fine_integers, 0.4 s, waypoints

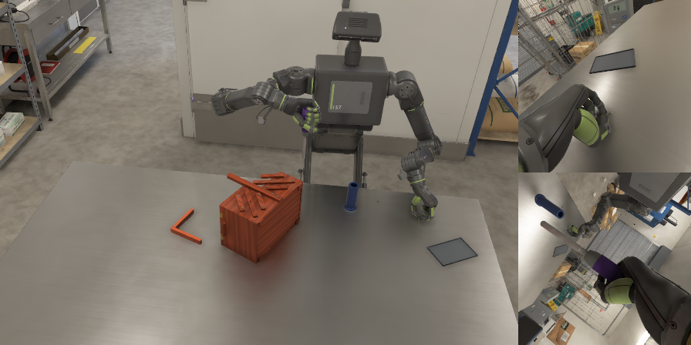R 469 -142 1171, 74 63 -24, -68 71 -20, 0, tips 35 61 104, 20 35 71, 5 34 71, -9 31 66, -22 38 54. L 432 281 755, 26 -15 -95, -62 -78 -5, 0, tips 17 -41 105, 19 -54 107, 6 -44 65, -10 -42 58, -22 -41 53. Base. Camera 1958 -255 2090, -80 -4 -60, -7 100 1
46891,-14194,117051,-8081,16390,3571,0,3508,6085,10387,1970,3498,7143,532,3435,7056,-910,3105,6571,-2152,3773,5446,43152,28097,75488,28763,-10223,4593,0,1711,-4102,10479,1925,-5373,10716,624,-4402,6482,-991,-4216,5818,-2155,-4110,5285,0,0,0

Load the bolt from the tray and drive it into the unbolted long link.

46962,-14177,117026,-8102,16435,3561,0,3443,6289,10317,2065,4600,5643,542,4319,5754,-1085,4222,4996,-2069,3783,5444,43097,28135,75224,28761,-10227,4579,0,1955,-4484,10389,2021,-4971,10513,624,-4402,6882,-990,-4105,6035,-2148,-4002,5500,7,-1,2
